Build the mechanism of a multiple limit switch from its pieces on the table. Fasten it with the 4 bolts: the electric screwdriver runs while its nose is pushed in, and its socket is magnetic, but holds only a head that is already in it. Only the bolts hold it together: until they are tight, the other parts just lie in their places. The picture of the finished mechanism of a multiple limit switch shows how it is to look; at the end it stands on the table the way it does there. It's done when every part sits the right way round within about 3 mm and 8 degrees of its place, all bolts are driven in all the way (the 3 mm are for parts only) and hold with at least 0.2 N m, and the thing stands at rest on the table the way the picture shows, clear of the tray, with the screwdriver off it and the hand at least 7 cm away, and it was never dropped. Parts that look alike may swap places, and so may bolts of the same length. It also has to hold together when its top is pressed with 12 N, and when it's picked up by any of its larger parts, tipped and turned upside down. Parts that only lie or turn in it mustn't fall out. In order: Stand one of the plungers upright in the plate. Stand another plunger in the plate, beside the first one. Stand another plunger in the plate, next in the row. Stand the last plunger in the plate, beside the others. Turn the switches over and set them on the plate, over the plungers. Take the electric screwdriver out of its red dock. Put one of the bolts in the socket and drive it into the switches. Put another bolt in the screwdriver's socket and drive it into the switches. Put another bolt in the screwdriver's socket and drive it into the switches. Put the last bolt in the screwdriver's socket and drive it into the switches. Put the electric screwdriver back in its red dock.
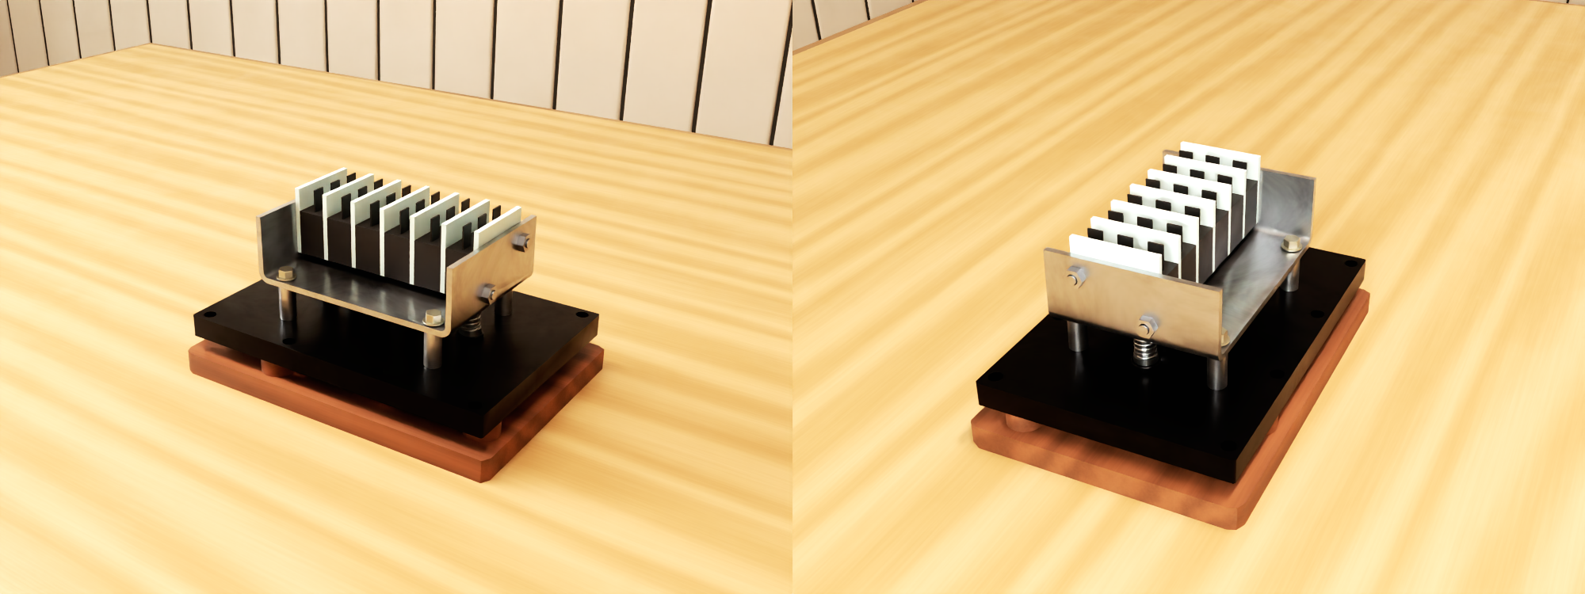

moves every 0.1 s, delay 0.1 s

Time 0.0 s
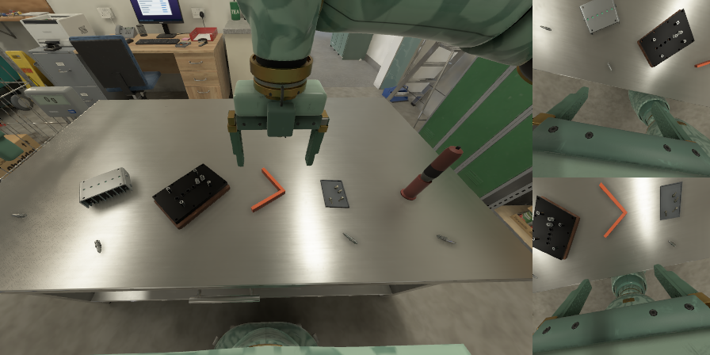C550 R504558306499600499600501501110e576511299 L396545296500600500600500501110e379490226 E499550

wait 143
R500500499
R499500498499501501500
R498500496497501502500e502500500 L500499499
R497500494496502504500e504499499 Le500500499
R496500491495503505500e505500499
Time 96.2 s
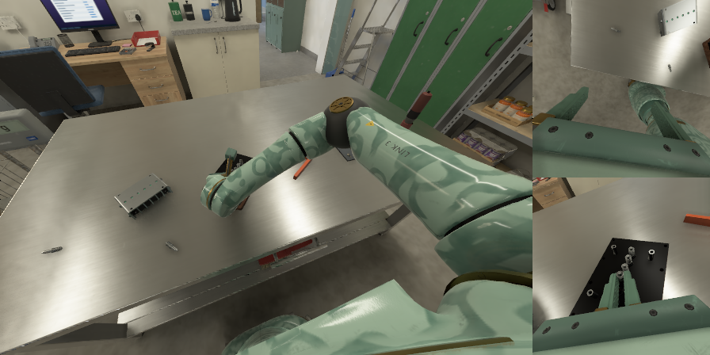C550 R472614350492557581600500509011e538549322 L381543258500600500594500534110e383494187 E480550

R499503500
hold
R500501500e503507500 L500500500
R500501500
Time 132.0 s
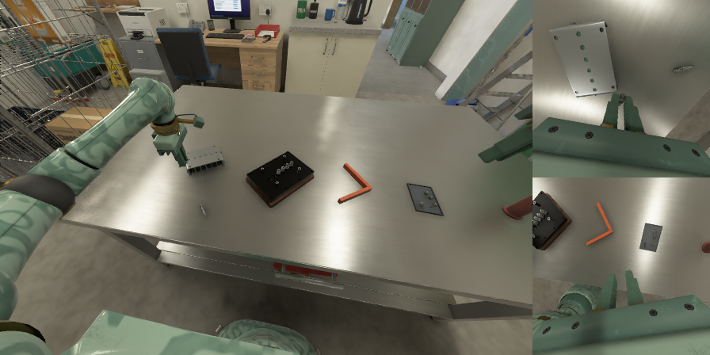C550 R602557308496598520599501517017e633526233 L438605353505600501503501400011e397571296 E510550

L554493495502492480500
L554495496502492481500
L553495497503492481500
L553495497504492480500e519526493
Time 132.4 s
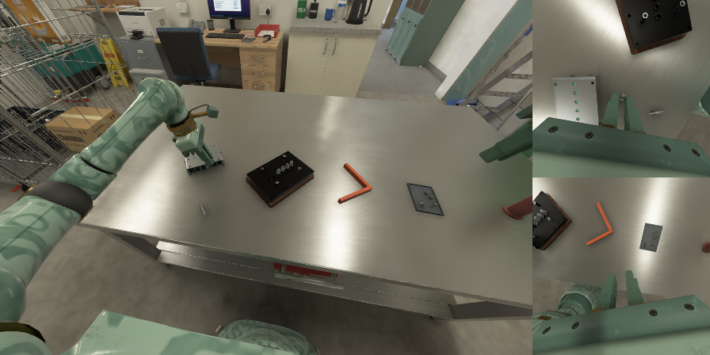C550 R602557308496598520599501517017e633525233 L462603351532595505515500401011e403578295 E510550

L552496496504492480500
L552497496505492481500
L552497497506492481500e528532486
L553498497506492481500
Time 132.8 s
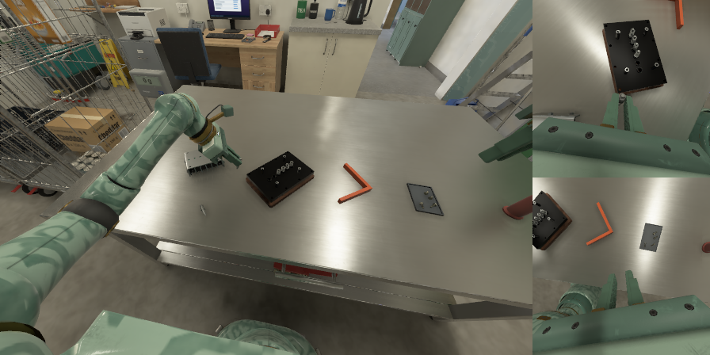C550 R602557308496598520599501517017e633526233 L482602350554583514526500403011e410587292 E510550

L550500497506492482500
L541505498506493485500
L530509498505495488500
L517512498503497493500
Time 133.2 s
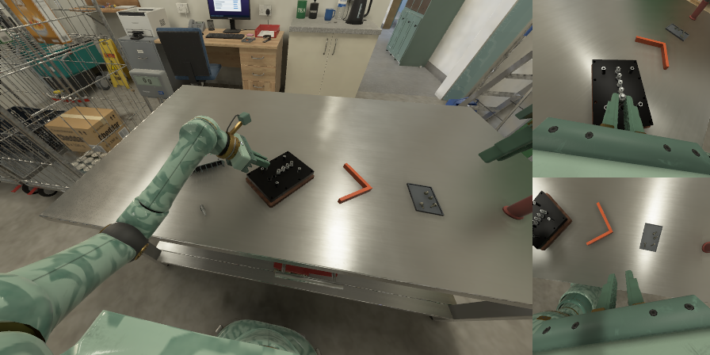C550 R602557308496598520599501517017e633526233 L502602349571565527536500407011e423600285 E510550

L506512499e508509488
L501507499
hold
hold
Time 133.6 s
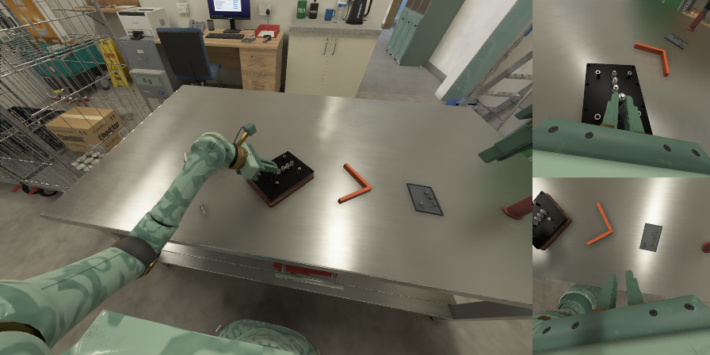C550 R602557308496598520599501517017e633526233 L507607348574560531539500408011e427605279 E510550

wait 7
L500500500
L500502500
L500503499
L499504499
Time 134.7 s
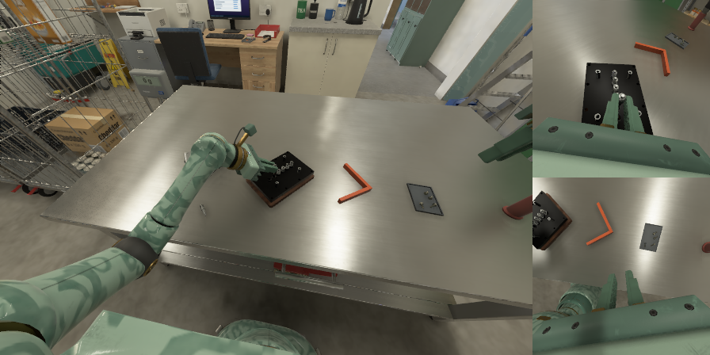C550 R602557308496598520599501517017e633526233 L507607349574560531538500408011e427605279 E510550

L499505500
L499505500
L500505500
L500505500
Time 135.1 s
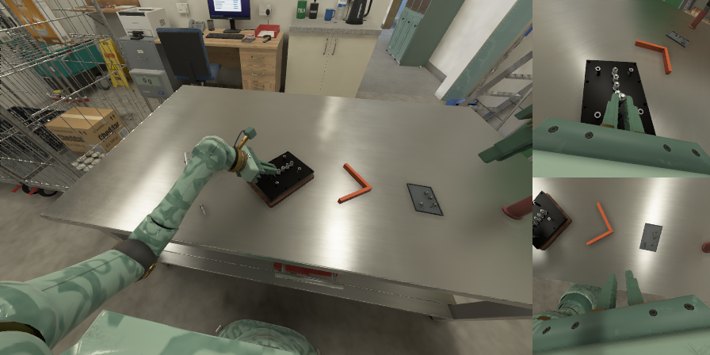C550 R602557308496598520599501517017e633526233 L507610348574560531538500408011e427605278 E510550

L500505499
L500505499
L500505499
L500505499
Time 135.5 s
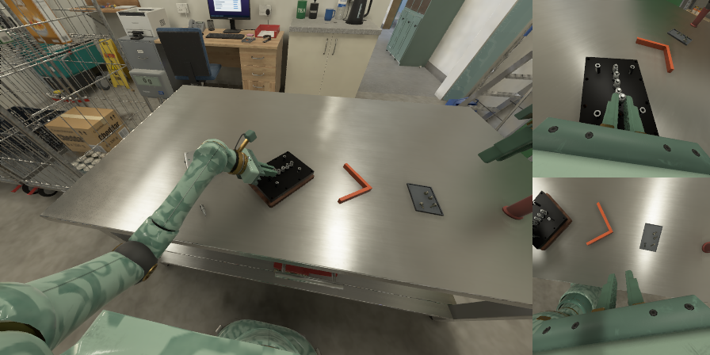C550 R602557308496598520599501517017e633526233 L507612349574560531539500408011e427606277 E510550

L500505499
L500505499
L500504499
L500504499
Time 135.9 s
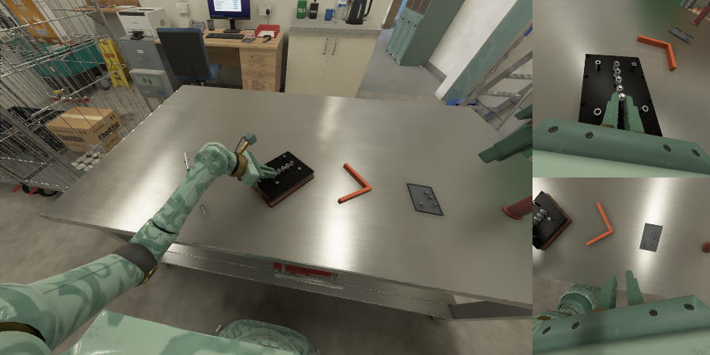C550 R602557308496598520599501517017e633526233 L507614349574560531539500408011e427607276 E510550

L499503499
L499502499
hold
L499501499
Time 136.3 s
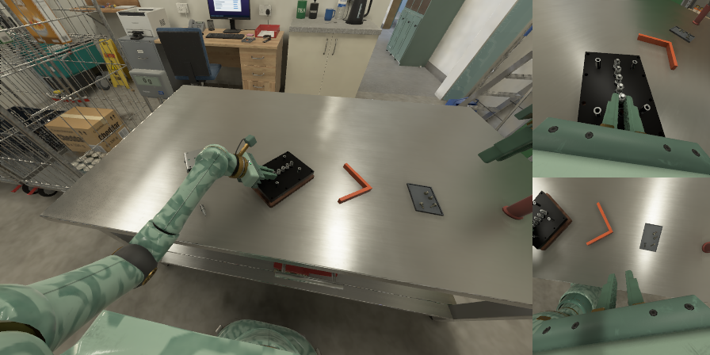C550 R602557308496598520599501517017e633526233 L507616349574560531539500408011e427607276 E510550

L500501499
hold
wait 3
L499501499499500500514
L499501499499500500506
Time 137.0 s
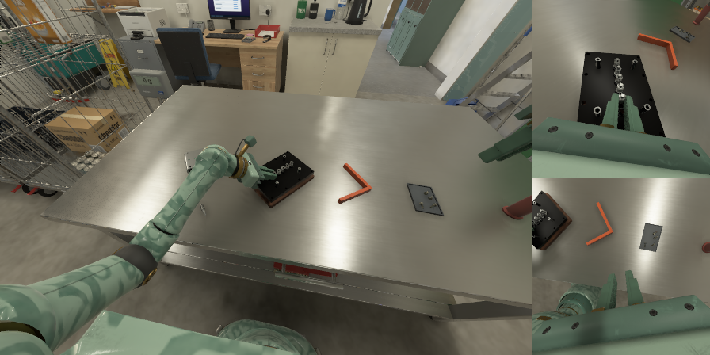C550 R602557308496598520599501517017e633526233 L507616349574560531539500408011e427607276 E510550

hold
L497497498
L494493497
L490488495
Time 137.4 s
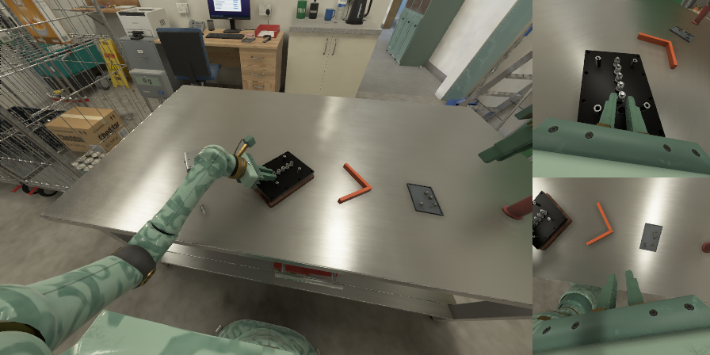C550 R602557308496598520599501517017e633526233 L506616348574560531539499408017e426607275 E510550

L487484494
L488481494e490497502
L491479495
L494481497
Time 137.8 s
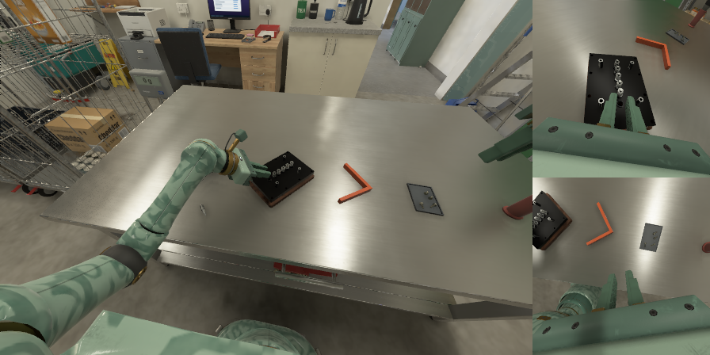C550 R602557308496598520599501517017e633526233 L501608346574560531539499408017e422606276 E510550

L496487498
L499492499
L500497500
hold
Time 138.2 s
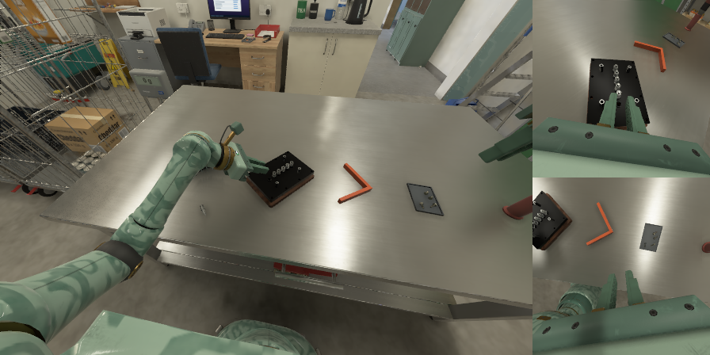C550 R602557308496598520599501517017e633526233 L499603345574560531539499408017e419604278 E510550

hold
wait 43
L500499499500500500539
L499500498499498502500
L498501496498495505500
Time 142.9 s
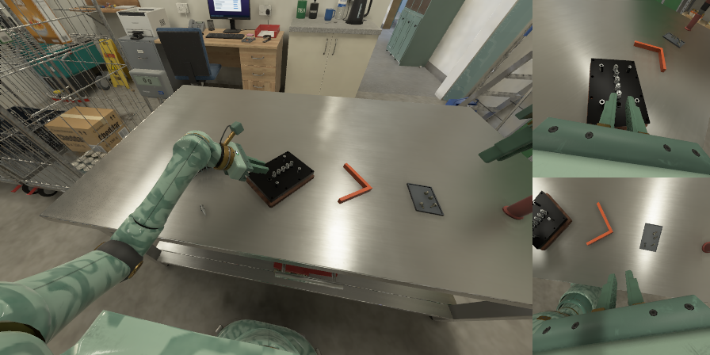C550 R602557308496598520599501517017e633526233 L499603345574560530539499408028e419604278 E510550

L498503492496492509500
L497505488493488512500
L495506485490484515500e508495511
L494508482487481517500
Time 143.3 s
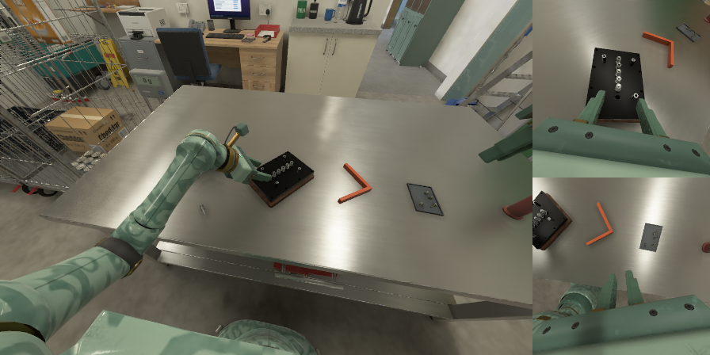C550 R602557308496598520599501517017e633526233 L498605342562571535550499413056e419603280 E510550

L494508479485479517500
L495507477484478517500
L495506477482479516500
L496505477481480514500e501464536
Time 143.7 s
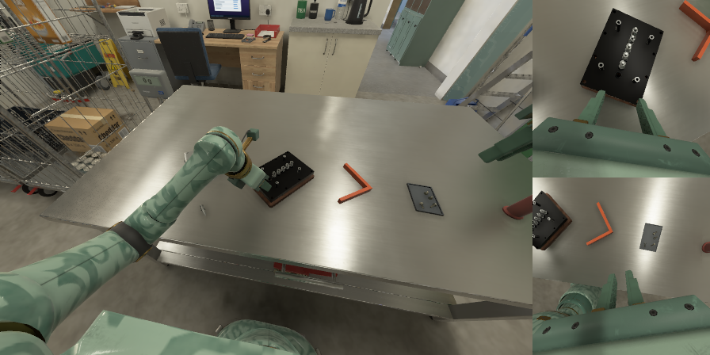C550 R602557308496598520599501517017e633526233 L496608333530590532575498434056e425598288 E510550

L496505476480479512500e494453540
L494505475478478511500e494451536
L494504474477478509500
L496503473476479507500
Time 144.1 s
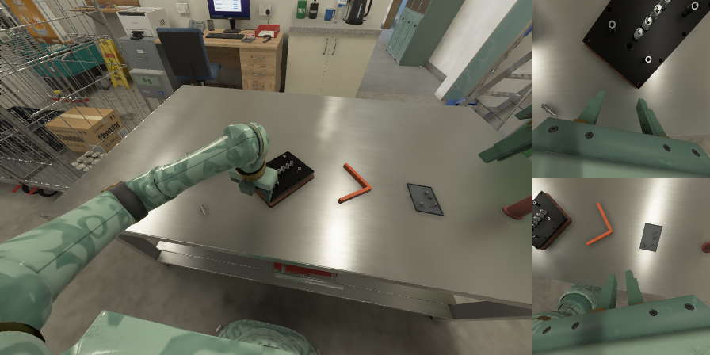C550 R602557308496598520599501517017e633525233 L494611321503600507594499466056e425577305 E510550

L498503472475479504500
L500502473476479502500
L501501473476479501500
L502500473475478499500e491507494
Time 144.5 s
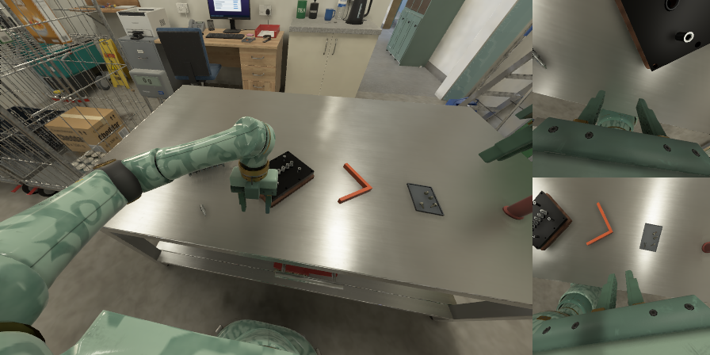C550 R602557308496598520599501517017e633526233 L493612311499597477600499494056e424573307 E510550

L502500474476478496500
L502501474477479495500
L503500477479481494500
L504499481482483494500
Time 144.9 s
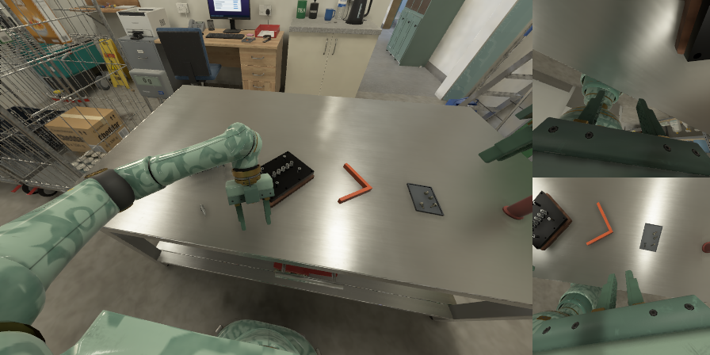C550 R602557308496598520599501517017e633526233 L493613300515583446596499527056e418577303 E510550

L503499486487487495500
L502500490491491496500
L501499494495495497500e496509491
hold
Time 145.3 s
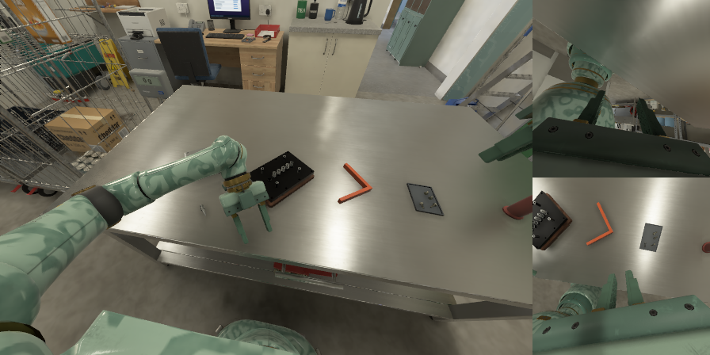C550 R602557308496598520599501517017e633526233 L495613293534568435588500547056e412584296 E510550

hold
hold
hold
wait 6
B501503500
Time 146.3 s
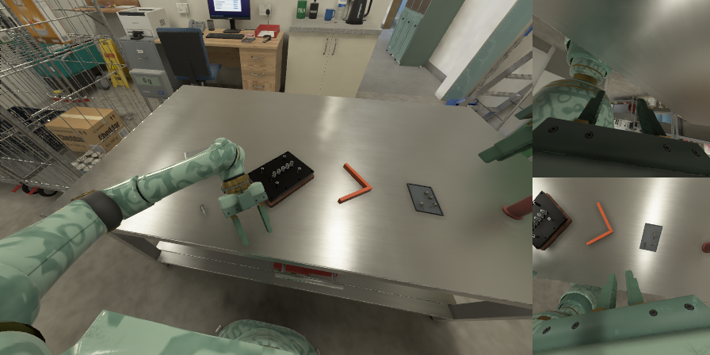C550 R602557308496598520599501517017e633526233 L495613293535567435588500547056e412584296 E510550

B505511500
B510522500
B514533500
B517541500
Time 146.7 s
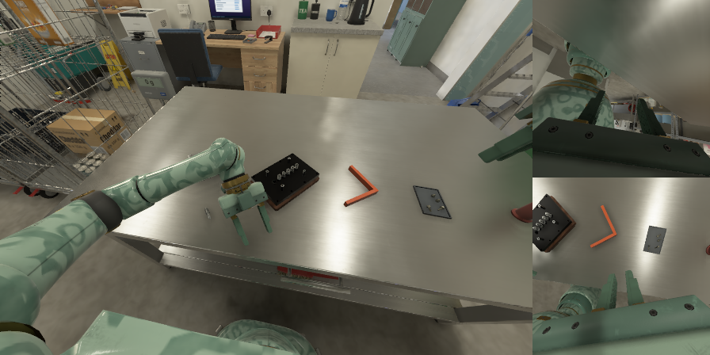C550 R602557308495598521599501517017e635526232 L495613293535567435588500547056e413584295 E510550

L499500500 B520547500
B522551501
B522551501
B521550500
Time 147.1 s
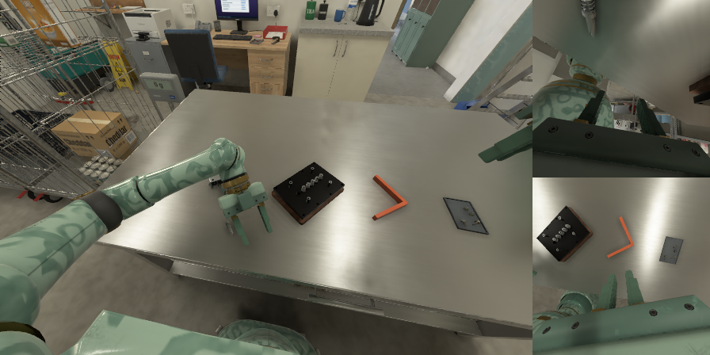C550 R602557308496598520599501517017e633526233 L495613293535567435588500547056e412584296 E510550

B519545500
B516538500
B513529500
B508518500
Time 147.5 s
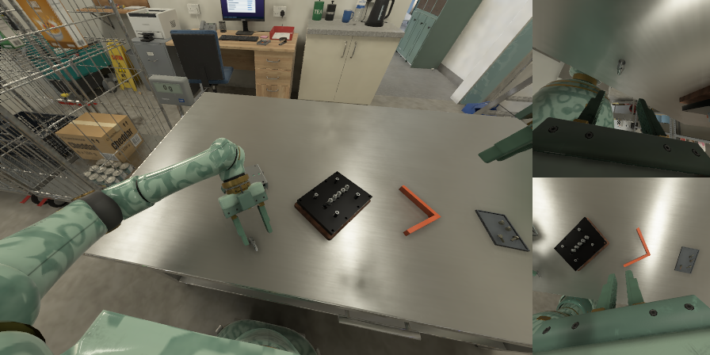C550 R602557308496598520599501517017e635526232 L495613293535567435588500547056e414584295 E510550

hold
hold
hold
hold
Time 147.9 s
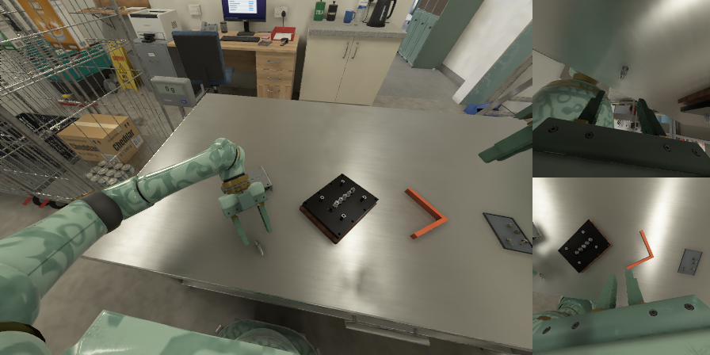C550 R602557308496598520599501517017e633526234 L495613293535567435588500547056e411584296 E510550

hold
hold
hold
hold
